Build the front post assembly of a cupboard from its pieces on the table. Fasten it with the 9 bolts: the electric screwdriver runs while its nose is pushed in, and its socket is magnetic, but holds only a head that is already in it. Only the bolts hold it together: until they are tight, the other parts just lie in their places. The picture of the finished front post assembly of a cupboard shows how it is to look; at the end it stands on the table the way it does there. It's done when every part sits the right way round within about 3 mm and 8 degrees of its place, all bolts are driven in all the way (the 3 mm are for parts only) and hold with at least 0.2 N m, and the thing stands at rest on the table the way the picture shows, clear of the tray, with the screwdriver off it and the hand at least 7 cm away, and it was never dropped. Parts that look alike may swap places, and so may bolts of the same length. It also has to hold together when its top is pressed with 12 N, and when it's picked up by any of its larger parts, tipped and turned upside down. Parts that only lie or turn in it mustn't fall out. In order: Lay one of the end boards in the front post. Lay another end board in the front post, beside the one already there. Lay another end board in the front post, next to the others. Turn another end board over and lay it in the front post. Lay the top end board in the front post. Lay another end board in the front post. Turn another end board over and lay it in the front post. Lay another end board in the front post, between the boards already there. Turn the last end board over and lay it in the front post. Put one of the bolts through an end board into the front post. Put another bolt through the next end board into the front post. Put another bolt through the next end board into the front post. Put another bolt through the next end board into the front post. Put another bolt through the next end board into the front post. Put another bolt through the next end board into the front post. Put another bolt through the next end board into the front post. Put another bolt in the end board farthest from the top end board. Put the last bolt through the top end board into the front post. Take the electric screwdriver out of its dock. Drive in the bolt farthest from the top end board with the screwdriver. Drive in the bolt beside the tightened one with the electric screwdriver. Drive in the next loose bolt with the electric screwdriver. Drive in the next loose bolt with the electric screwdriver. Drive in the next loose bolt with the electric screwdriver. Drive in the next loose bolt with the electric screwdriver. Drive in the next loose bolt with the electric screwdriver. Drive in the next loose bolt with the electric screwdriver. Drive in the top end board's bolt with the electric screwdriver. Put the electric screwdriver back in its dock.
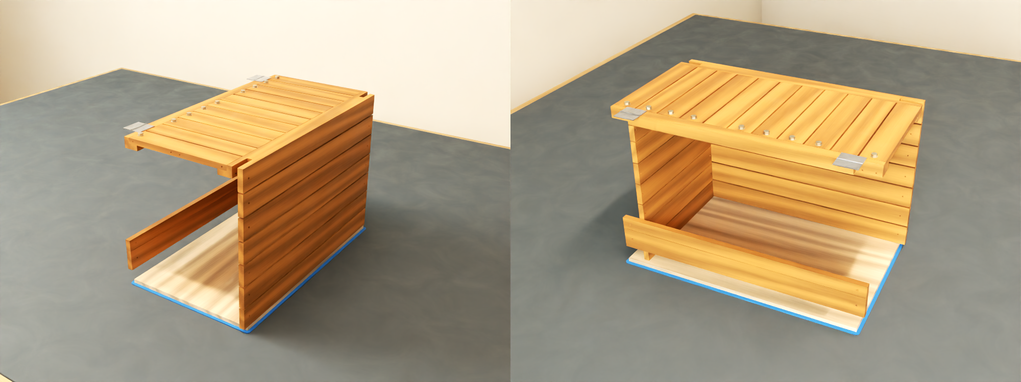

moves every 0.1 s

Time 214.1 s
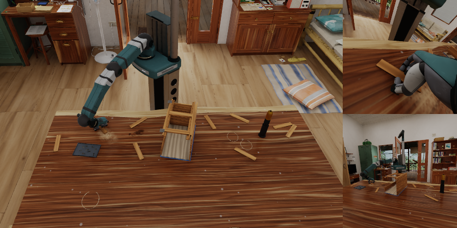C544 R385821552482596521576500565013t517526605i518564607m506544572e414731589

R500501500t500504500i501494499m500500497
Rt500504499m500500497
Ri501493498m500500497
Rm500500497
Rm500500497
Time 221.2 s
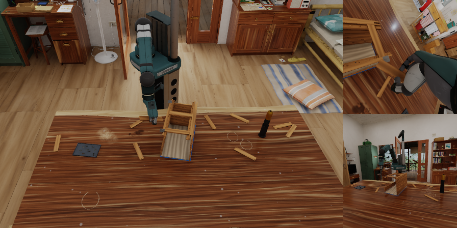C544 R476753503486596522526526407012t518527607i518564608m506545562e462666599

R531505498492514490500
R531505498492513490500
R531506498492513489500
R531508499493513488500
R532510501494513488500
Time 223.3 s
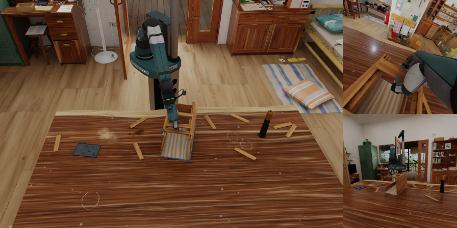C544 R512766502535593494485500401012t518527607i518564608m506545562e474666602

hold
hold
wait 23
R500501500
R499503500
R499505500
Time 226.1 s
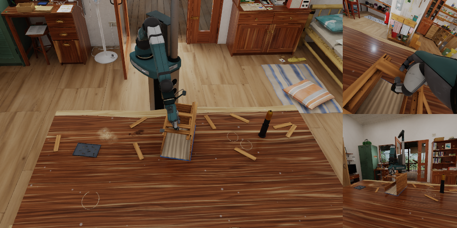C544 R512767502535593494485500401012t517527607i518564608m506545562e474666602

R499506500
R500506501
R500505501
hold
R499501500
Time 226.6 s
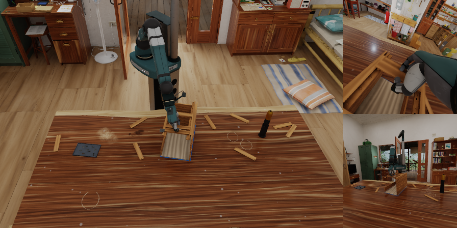C544 R511769502535593495485500401012t517527607i518564608m506545562e474667601

hold
hold
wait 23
R500500501
R499500501
hold
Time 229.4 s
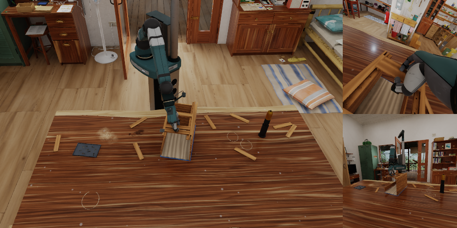C544 R511770502535593494485500401012t517527607i518564608m506545562e474667601

hold
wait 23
Rt499503499
Rt500501499i501497499
Rt500499500i500501500
Rt500497500i500503500
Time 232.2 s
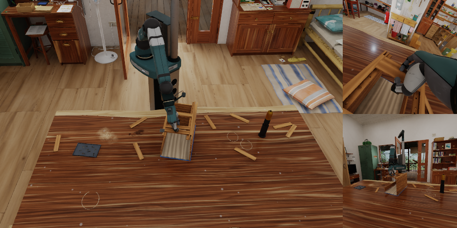C544 R511770502535593494485500401013t517527607i518565608m506545562e474667601

Rt499495501i499505500
Rt500496500i499506500m500499503
Rt500498499m500499506
Ri500502499m500500507
Rm500500506
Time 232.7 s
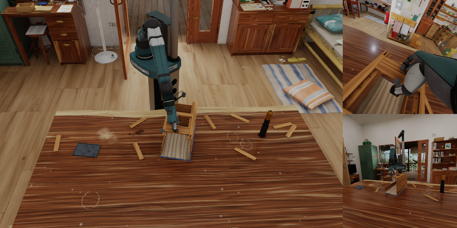C544 R511770502535593494485500401020t517522607i517571608m506544569e474667601

Rm500500506
Rt500499500i500501500
R500496500
R500490500i500501500
R500487500t499499500i499502500
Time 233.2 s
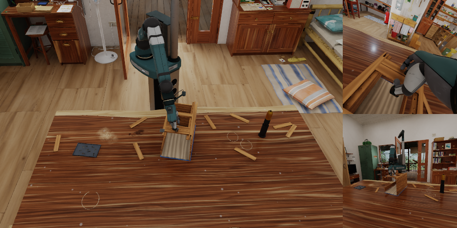C544 R511767502535593494485500401021t517521607i517572608m506544574e474666602

R500488501
R500492500
R500496500
hold
hold
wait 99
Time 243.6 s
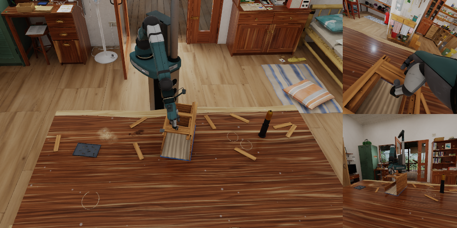C544 R511764502535593494485500401023t516521607i516573608m506544574e473665603

R499495501
R497485502
R488481504499500501500t500499500i500501500
R473486508498500503500
R461494514497501504500t500498500i500502500
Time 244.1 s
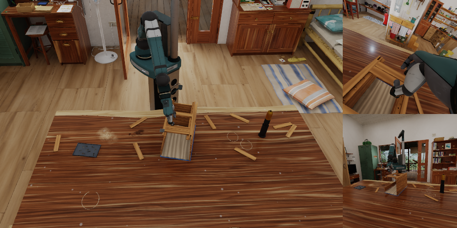C544 R503758505533594492485497401024t516520607i516574608m506544574e470660607

R456499519497501505500i500501500
R454500522497501505500t500498500i500501500
R453499523497501506500i500501500
R454501525497501506500i500502500
R456505528497501506500t500499500
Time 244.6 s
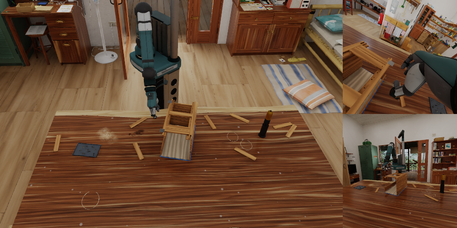C544 R479758518523596485483489402027t516518607i516576608m506544574e461651617

R460513529497500506500
R464522527498500506500
R469532523499501505500
R475541519499501504500
R480546517499501504500
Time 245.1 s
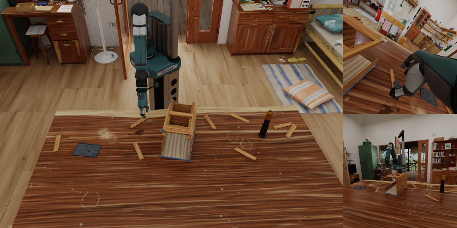C544 R463774531514597482484484403028t516517607i516577608m506544574e456652616

R483547516499501503500
R485548516499501503500
R486550514499501503500
R487549512
R489544511499500502500
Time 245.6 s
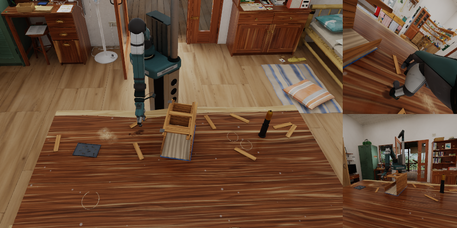C544 R456800539510598480483482403028t516517607i516577608m506544574e453666599

R490536511499500502500
R492527510
R495517507500500501500
R497507503
hold
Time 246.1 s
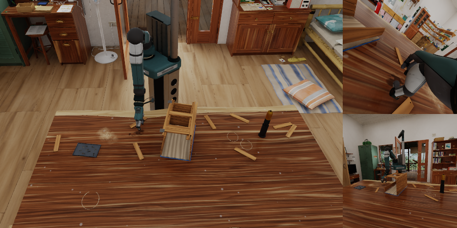C544 R453810542507598480484481403028t516517607i516577608m506544574e451677591

hold
R500500500
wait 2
B500500500
R498500501500501500500 B494500492
R490500502500502500500 B481500477
R481499504500504500500 B466501464
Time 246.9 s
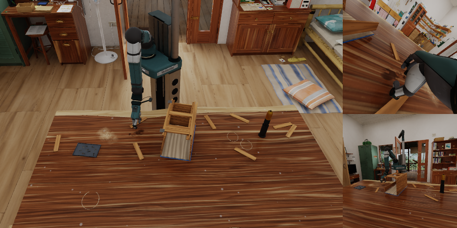C544 R446811547505598479475481405028t516517607i516577608m506544574e449677594

R478498506499505500500 B454501457
R480499506499505501500 B448501450
R484500506500504501500 B448501448
R490500504 B455501452
R500500500500500500500 B466500464
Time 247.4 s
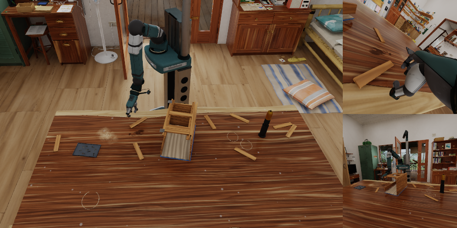C544 R436810572499598478451481415028t516517607i516577608m506544574e450677616

R510501494500497500500 B481499482
R521501488500494500500
R523501488500494499500
R517501492500496499500
hold
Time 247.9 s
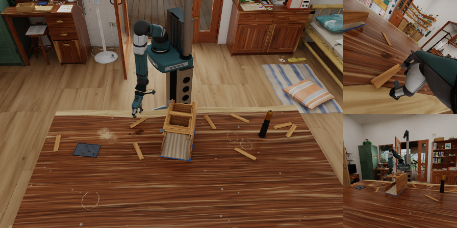C544 R446810569501598478457481412028t516517607i516577608m506544574e457677617

R503499500500499500500
R501500500
hold
R501500499
hold
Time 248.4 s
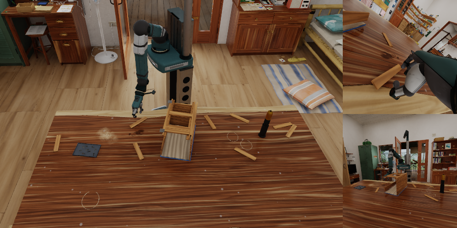C544 R446810569501598478457481412028t516517607i516577608m506544574e457677617

R501500500
R500500500 B500500500
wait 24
R502504500
R505510500500499500500
R506514500500498500500
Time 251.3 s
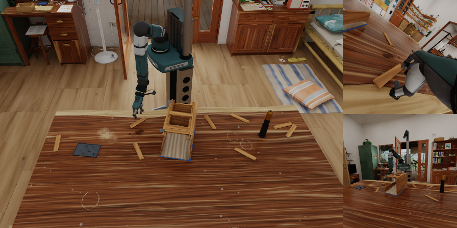C544 R447812569501598478458481412028t516517607i516577608m506544574e458679615

R506515500
R504513500500499500500
R502511500
R506507495500498500500
R514503487500496500500
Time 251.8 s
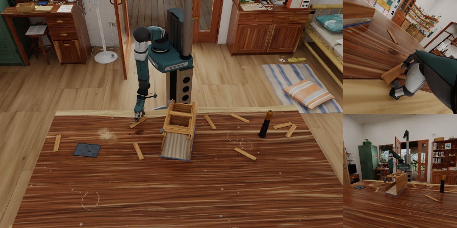C544 R449819568502598478460481410028t516517607i516577608m506544574e458685612

R519500481500495500500
R521499478500494500500
R519498476500494500500
R517497474499495500500
R515499472499496500500
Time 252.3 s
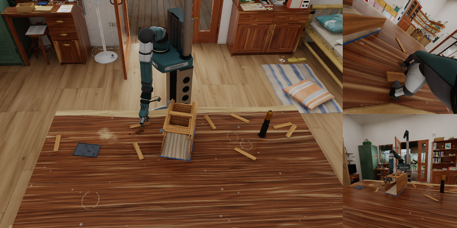C544 R459818556504598478469481407028t516517606i516577608m506544574e465686609

R512502471500497500500
R508503470500498500500
R503503470500499500500
R500504471500499500500t501498501
R498505474
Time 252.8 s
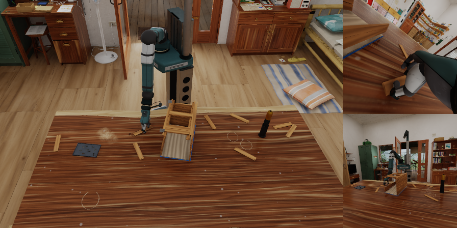C544 R462818541505598480473482406028t516517606i516577608m506544574e468689607

R493506485501501499500
R487507499503504498500
R482507508505505497500
R480506512506506497500t496500500
R481505513507506497500t495499500
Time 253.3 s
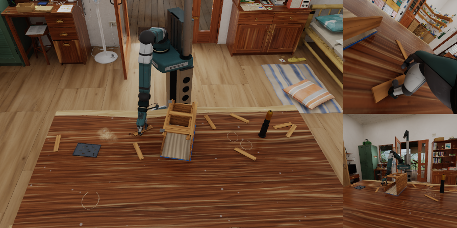C544 R456819540508599487466490406028t519517607i516577608m506544574e465689608

R482504514507506497500t495498500
R485505512505505498500t496498500
R490507508503503499500
R494506505502502499500i499500500
Rt501500500
